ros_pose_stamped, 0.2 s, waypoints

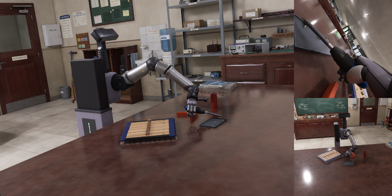R 1 -702 31, -42 -2 -91, -79 -48 38, 0, tips 13 47 99, 19 42 100, 4 32 101, -9 38 96. Base. Camera -1496 -1586 526, 76 61 -20, 60 -79 -11
pose: {position: {x: 0.0005, y: -0.7022, z: 0.0311}, orientation: {x: 0.841, y: -0.496, z: -0.179, w: 0.120}}
gripper: {position: 0.0000}
thumb: {thumb_x: 0.0129, thumb_y: 0.0468, thumb_z: 0.0986}
index: {index_x: 0.0188, index_y: 0.0421, index_z: 0.1004}
middle: {middle_x: 0.0042, middle_y: 0.0318, middle_z: 0.1007}
ring: {ring_x: -0.0092, ring_y: 0.0383, ring_z: 0.0961}
base: {forward: 0.0000, left: 0.0000, turn_left: 0.000}

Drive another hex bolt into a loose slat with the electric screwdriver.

pose: {position: {x: 0.0009, y: -0.7027, z: 0.0329}, orientation: {x: 0.841, y: -0.496, z: -0.178, w: 0.120}}
thumb: {thumb_x: 0.0228, thumb_y: 0.0654, thumb_z: 0.0869}
index: {index_x: 0.0163, index_y: 0.0322, index_z: 0.0954}
middle: {middle_x: 0.0042, middle_y: 0.0284, middle_z: 0.0992}
ring: {ring_x: -0.0099, ring_y: 0.0390, ring_z: 0.0966}
base: {forward: -0.0001, left: 0.0000, turn_left: -0.001}
